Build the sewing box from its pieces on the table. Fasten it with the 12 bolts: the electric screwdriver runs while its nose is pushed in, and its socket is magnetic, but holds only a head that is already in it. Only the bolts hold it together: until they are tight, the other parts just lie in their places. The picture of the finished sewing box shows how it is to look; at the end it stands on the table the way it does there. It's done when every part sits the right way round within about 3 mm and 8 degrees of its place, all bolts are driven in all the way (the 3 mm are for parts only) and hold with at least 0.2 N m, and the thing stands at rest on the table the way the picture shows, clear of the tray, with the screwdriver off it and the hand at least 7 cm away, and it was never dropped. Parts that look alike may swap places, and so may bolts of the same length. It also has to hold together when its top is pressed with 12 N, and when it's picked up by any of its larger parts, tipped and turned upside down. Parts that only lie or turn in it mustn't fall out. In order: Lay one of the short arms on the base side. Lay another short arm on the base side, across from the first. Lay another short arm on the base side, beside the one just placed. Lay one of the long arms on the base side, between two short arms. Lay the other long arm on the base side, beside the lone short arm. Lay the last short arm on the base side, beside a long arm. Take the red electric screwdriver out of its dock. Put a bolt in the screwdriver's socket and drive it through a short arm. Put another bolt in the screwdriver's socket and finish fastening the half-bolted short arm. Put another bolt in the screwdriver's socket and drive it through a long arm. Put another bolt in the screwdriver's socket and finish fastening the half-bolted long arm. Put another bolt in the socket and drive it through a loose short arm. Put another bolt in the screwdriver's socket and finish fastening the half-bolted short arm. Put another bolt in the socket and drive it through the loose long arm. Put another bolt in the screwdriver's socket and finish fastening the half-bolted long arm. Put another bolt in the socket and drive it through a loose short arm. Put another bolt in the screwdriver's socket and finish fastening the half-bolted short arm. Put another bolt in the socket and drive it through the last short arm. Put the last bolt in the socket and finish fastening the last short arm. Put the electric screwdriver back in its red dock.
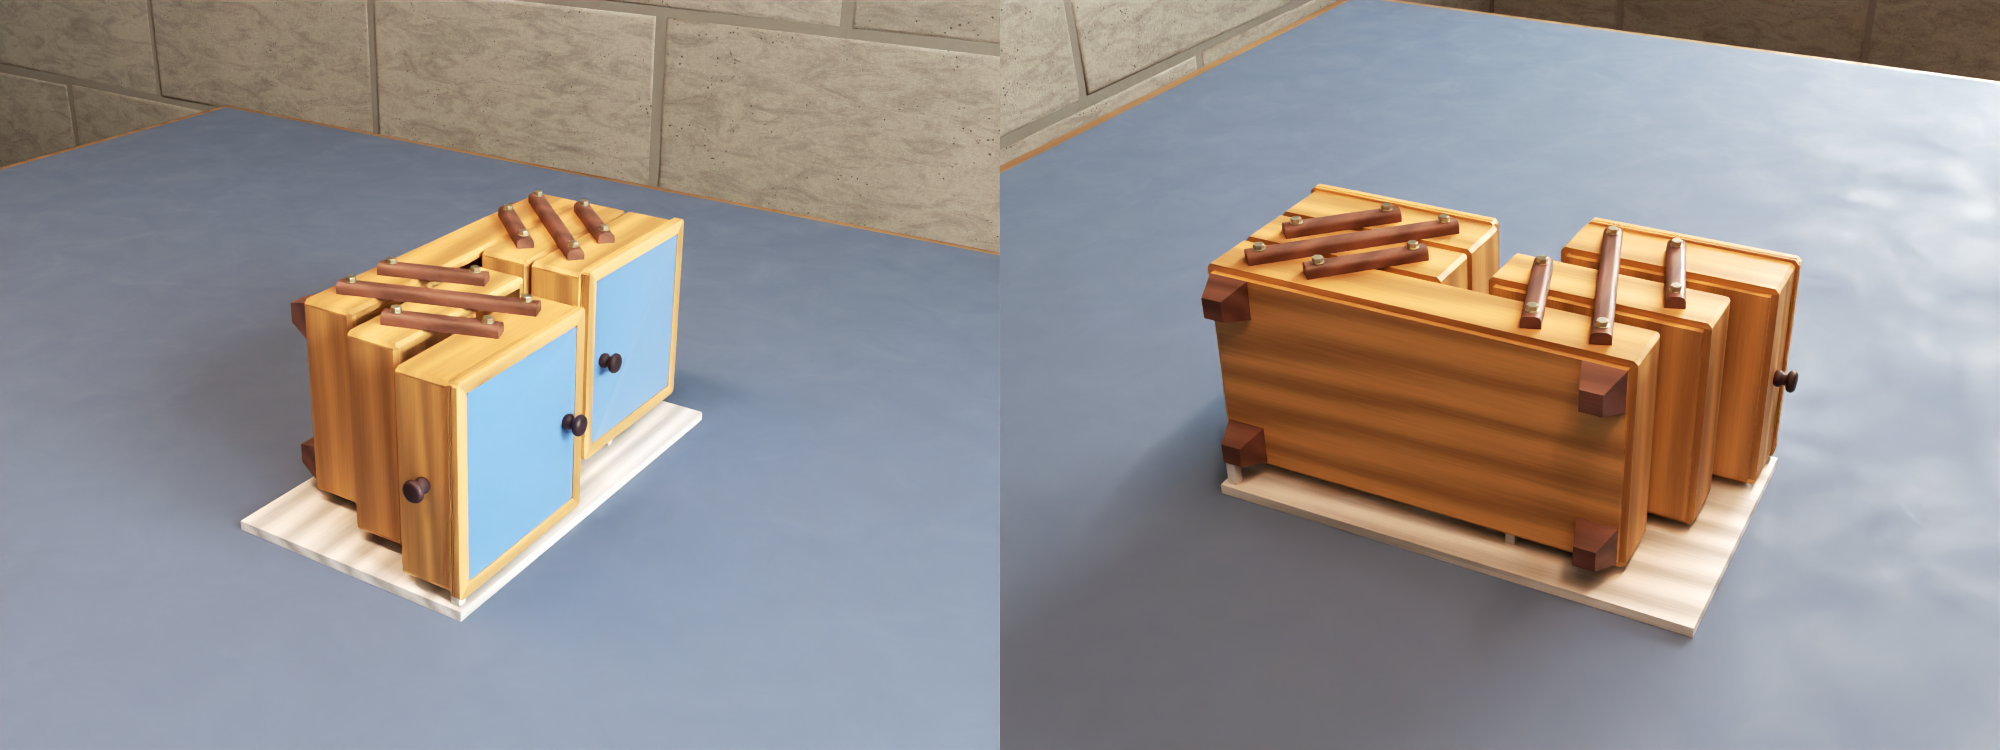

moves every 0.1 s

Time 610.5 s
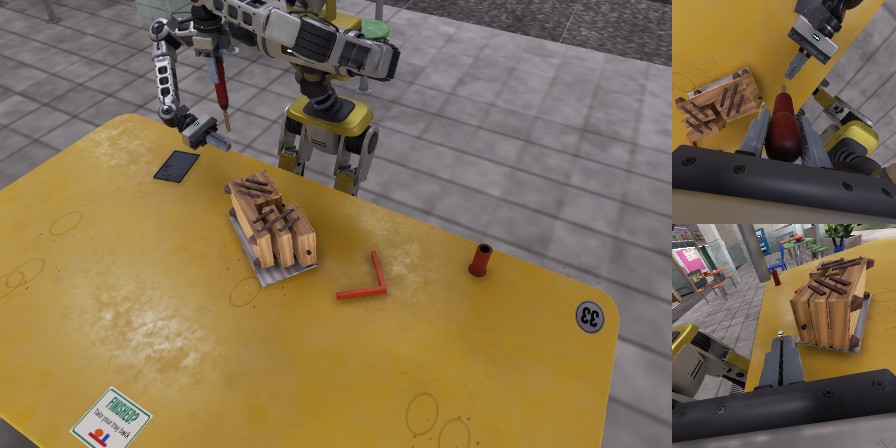C547 R421715530586518453452505413002e363670620 L423657529498600500514500599034e487617498

R512491492489498494500
R506495497494499497500
hold
R500500500
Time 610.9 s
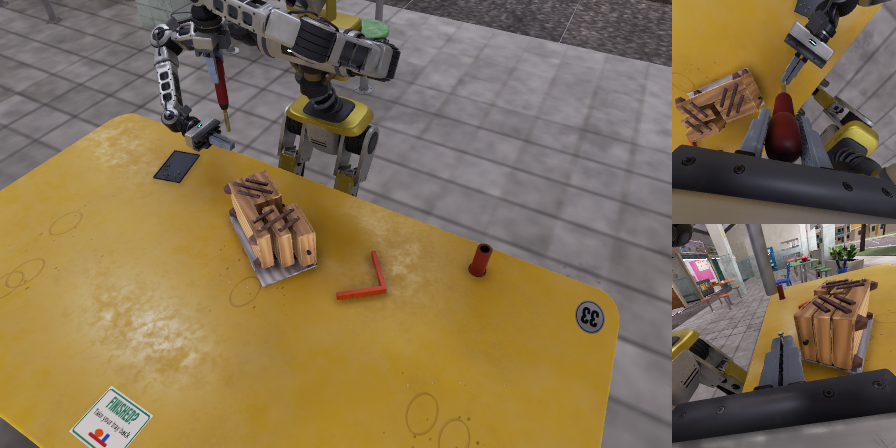C547 R423713529588511453453500412002e363674617 L423657529498600500514500599034e487617498

hold
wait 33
L500500500
L500503500
L500508501
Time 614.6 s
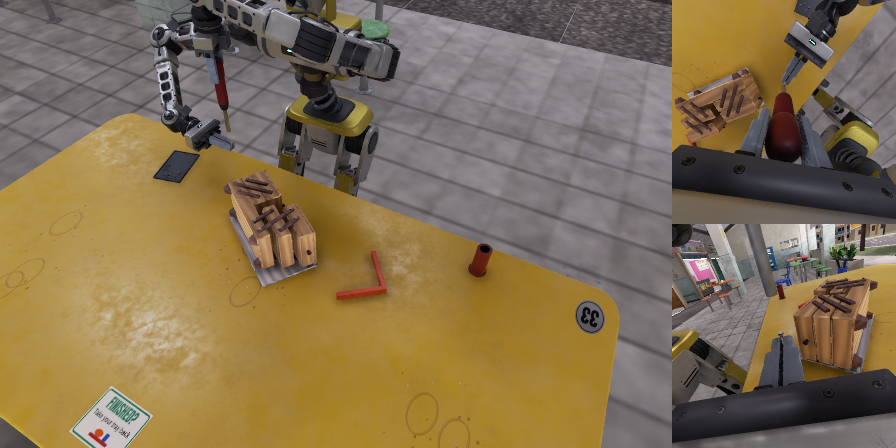C547 R423713529588511453453500412002e363673617 L423657529498600500514500599034e487618498

L500514501
L500517501
L499517501
L500513501
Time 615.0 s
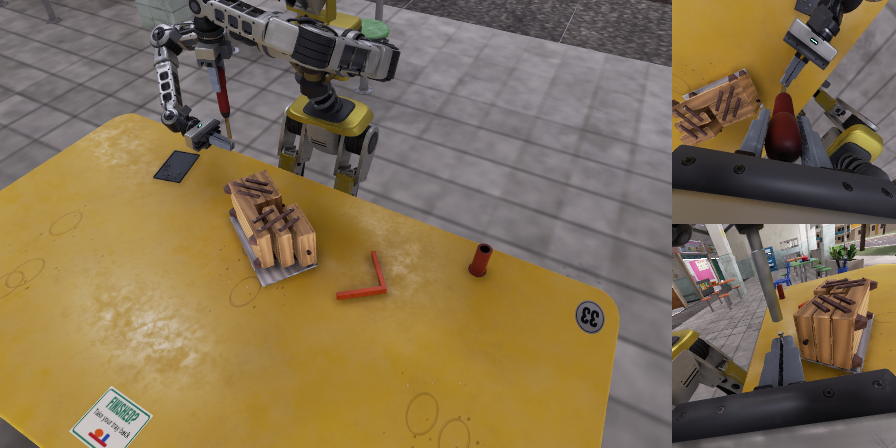C547 R423713529588511453453500412002e363673617 L422664529498600500514501599034e487621496

L500509501
L500506500
L500505500
L500505500
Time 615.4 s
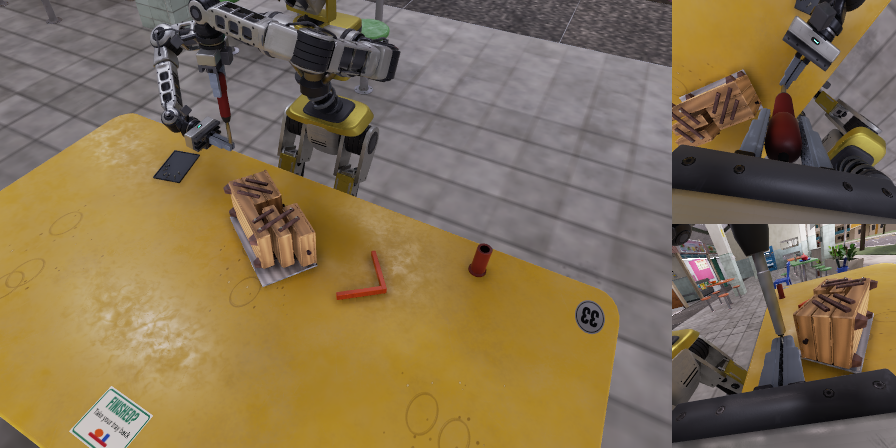C547 R423714529588512453453500412002e363674617 L422668529498600500514500599034e487622496

L500507500
L500508500
L500508501
L500507501
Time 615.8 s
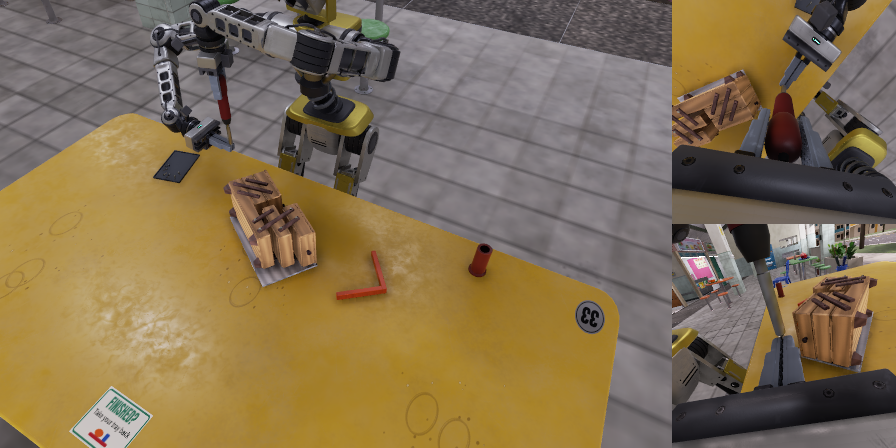C547 R423714529587512453453500412001e363673617 L422669529499600500514500599034e486623495

L500506501
L500504500
L500502500
L500501500
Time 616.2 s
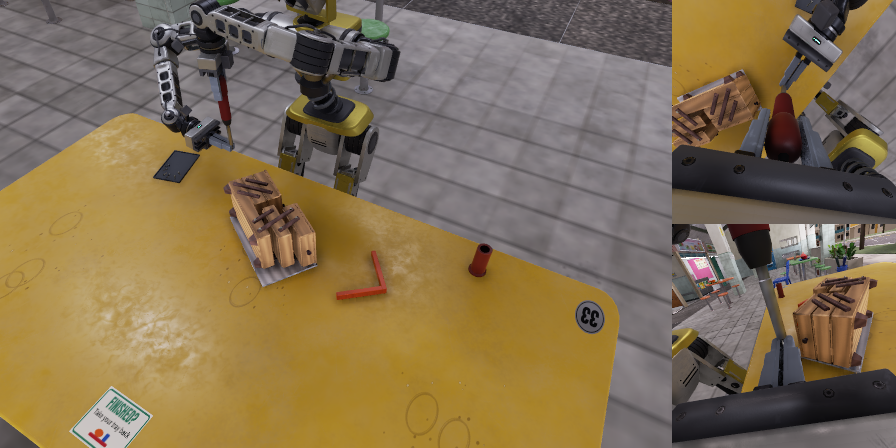C547 R423714529587512453453500412002e363673617 L422670529499600500514500599034e486623495

L500499500
L500498500
L500499500
L500499500
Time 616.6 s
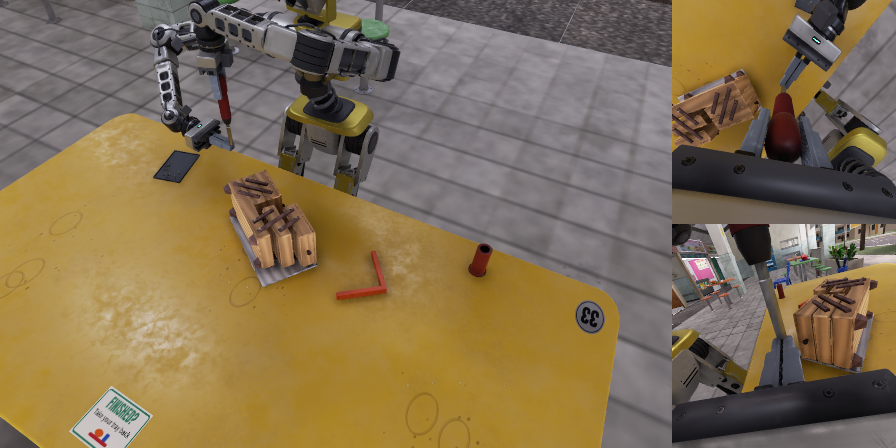C547 R423713529588512453453500412001e363673617 L422669529499600500514500599034e486623495

hold
hold
hold
hold
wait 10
